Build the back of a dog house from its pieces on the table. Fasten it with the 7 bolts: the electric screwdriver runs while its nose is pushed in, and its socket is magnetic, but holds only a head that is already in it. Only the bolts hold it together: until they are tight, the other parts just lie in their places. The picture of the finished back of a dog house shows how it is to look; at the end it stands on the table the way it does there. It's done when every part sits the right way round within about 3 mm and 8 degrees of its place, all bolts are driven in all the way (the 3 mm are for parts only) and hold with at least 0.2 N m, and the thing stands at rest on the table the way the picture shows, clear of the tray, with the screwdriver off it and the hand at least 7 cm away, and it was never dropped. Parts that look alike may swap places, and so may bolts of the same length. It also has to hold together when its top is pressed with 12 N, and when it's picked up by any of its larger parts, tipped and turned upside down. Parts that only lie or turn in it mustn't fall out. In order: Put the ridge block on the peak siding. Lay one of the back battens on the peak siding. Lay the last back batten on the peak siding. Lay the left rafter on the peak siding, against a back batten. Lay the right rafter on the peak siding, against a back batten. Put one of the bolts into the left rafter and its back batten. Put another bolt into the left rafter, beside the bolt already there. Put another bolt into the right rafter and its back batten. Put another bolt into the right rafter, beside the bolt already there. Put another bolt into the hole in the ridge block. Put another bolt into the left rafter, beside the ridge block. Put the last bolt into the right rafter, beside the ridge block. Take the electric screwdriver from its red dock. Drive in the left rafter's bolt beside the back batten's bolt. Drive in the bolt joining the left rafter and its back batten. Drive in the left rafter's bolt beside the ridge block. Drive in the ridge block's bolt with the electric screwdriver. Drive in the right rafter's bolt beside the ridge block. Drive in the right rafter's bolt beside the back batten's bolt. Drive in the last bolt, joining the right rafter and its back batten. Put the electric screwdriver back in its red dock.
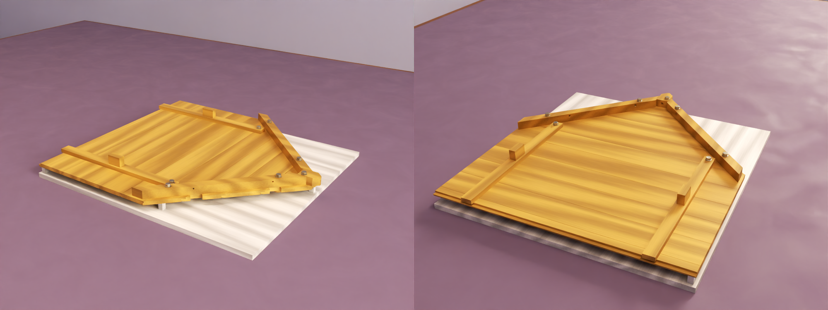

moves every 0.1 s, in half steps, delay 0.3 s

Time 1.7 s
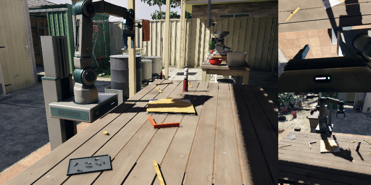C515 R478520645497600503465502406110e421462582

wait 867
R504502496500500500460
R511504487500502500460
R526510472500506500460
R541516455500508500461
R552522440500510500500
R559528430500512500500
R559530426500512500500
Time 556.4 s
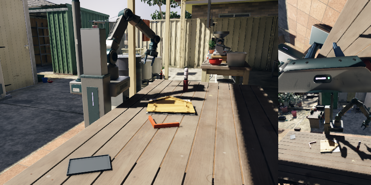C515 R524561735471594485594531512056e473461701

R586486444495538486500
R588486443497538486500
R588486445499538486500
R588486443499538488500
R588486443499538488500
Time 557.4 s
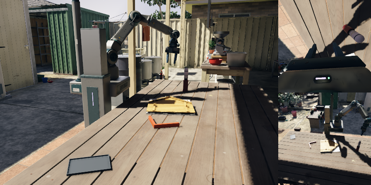C515 R569553702486599494583509445056e491468696

R571496455503532490500
R556506466503524492500
R535516479502516496500
R515524491
R504522500
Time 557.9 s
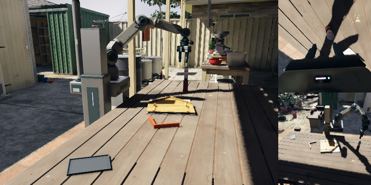C515 R590550687494600498561503421056e504476691

R500510500
hold
hold
hold
hold
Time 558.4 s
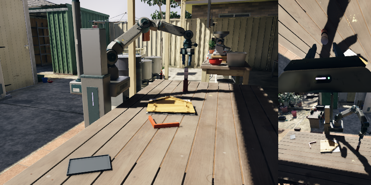C515 R594555684495600499555502417056e508480690

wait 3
R500508500
R500520500
R500540500
R500556500
R500566500e511524515
R500570500
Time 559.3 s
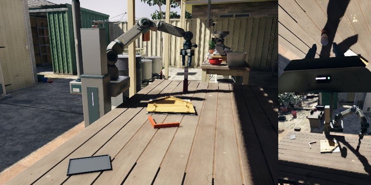C515 R594558684495600499555502417056e508480690

R500568500
R500562500
R500546500
R498534500
R498520500
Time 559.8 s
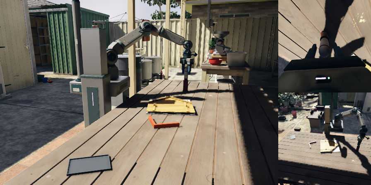C515 R594575684495600499555502417056e512486692

R500512500
R500506500
hold
R500500500500500500460
R500500502500500500460
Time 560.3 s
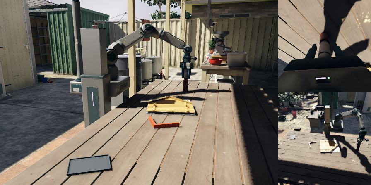C515 R594582684495600499555502417056e514490693

R500500500500502500460
R500500500500502498490
R500500500500500498490
R500492500500500500490
R500480500
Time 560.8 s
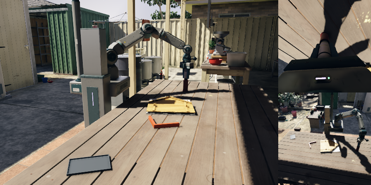C515 R594582684495600499555502416032e514490693

R500456500
R498436500
R500428500
R500428500
R502430500e486480497
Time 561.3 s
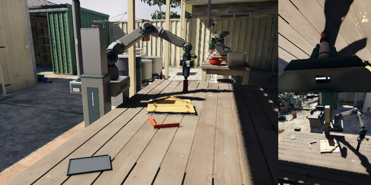C515 R594577684496600499555502416032e513488693

R502430500
R500444500
R500460500
R500480500
hold
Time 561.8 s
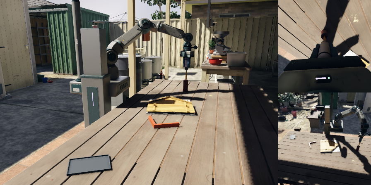C515 R594558684496600499555502416032e509481691

R500498500
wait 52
R498494494500502500500
R497488486500504500500
R494476468500512500500
R492464448500520500500
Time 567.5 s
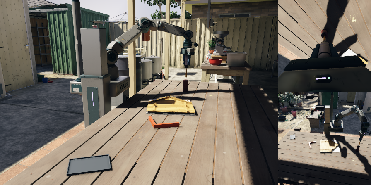C515 R594555684496600499555502416032e508480690

R489458429500526500500
R488458415500530500500
R487466407500530500500
R485478403500528500500e496484472
R485488399500528500500
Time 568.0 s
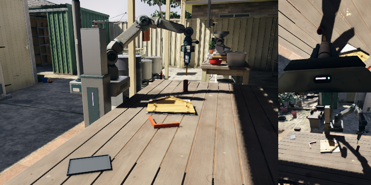C515 R592548674496600500543502410032e506475686

R487498401500526500500
R487508399500524500500
R485516401500522498500
R485524403500520498500
R483530403500518500500
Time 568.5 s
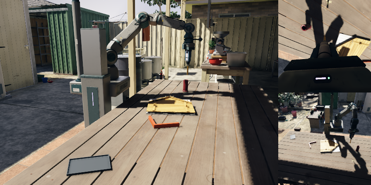C515 R587543648496600502518502402032e506471678

R485536405500516500500e526516468
R485538407498516500500
R485538409498516500500
R485536409500516500500
R485538407500514500500
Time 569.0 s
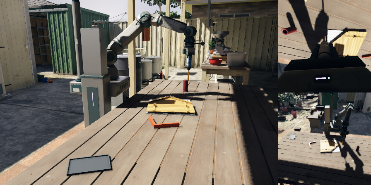C515 R583551622497600503500503400032e510472668

R487538409500514500500
R488538421500514498500
R489540437500510498500
R491538463500506500500
R497532484
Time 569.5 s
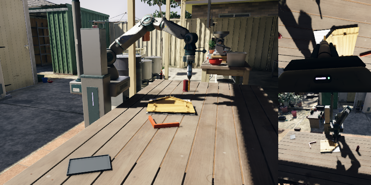C515 R578562597497600503485502401032e517478656

R500522496
hold
hold
hold
hold
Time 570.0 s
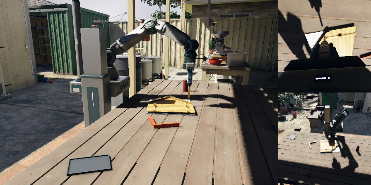C515 R577571588497600503480503402032e521483649

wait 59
R498500502
R490504503e501500510
R484506503
R486508503
R490508501
R496506500
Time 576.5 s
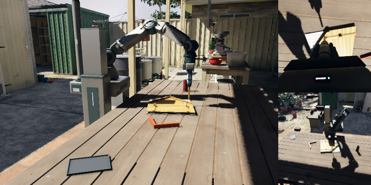C515 R576572588497600503480503402032e521483650

hold
R500500500
R500500500
R500502500
hold
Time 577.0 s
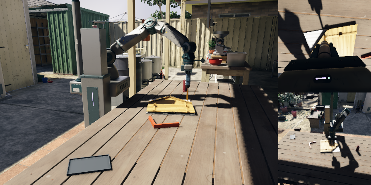C515 R574574588497600503480503402032e521483651

hold
hold
hold
hold
hold
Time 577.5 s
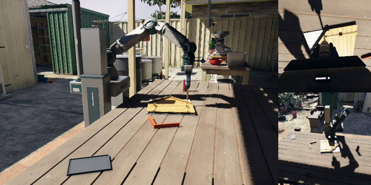C515 R574574588498600503480503402032e521483651

hold
hold
hold
hold
R500502500
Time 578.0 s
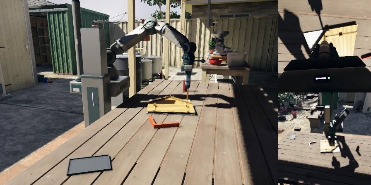C515 R574574588498600503480503402032e521483651

R500506502
R500510502
R500512502
hold
hold
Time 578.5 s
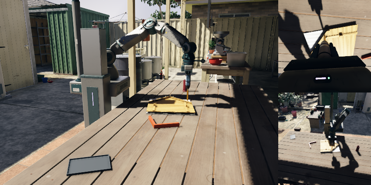C515 R574575588498600503480503402032e521483651

hold
R500508502
R500510502
hold
hold
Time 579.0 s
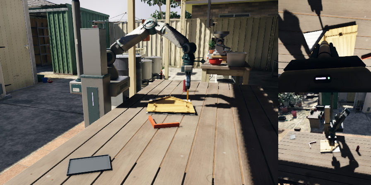C515 R574575588498600503480502402032e521483651

hold
R498510502
hold
hold
hold
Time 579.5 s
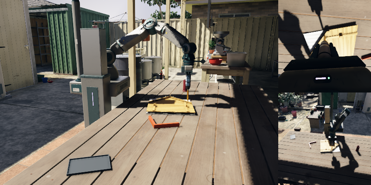C515 R574575588498600503480502402032e521483651

hold
R498510502
hold
hold
hold
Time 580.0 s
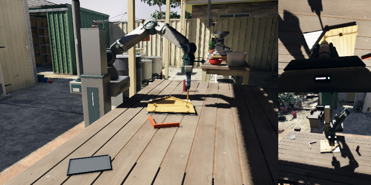C515 R574575588498600503480502402032e521483651

hold
hold
hold
Re474468446
hold
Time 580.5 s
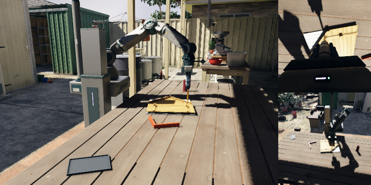C515 R574575588498600502480502402032e521483651

hold
hold
hold
hold
R496510502
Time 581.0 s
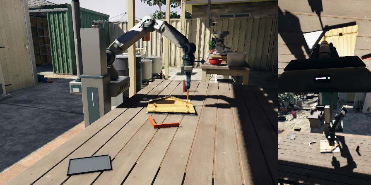C515 R574576588498600503480503402032e518479644

R496512504
hold
hold
R498510504
hold
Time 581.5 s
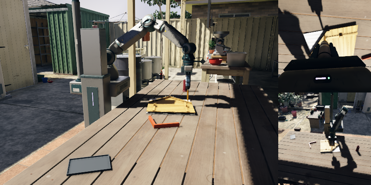C515 R574576588499600502480502402032e517479644

hold
R498512502
hold
hold
hold
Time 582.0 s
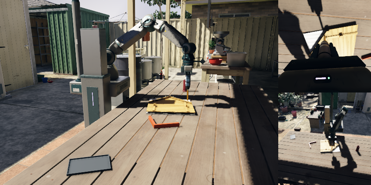C515 R574575589498600502480502402032e517479644

R498510504
hold
hold
hold
hold
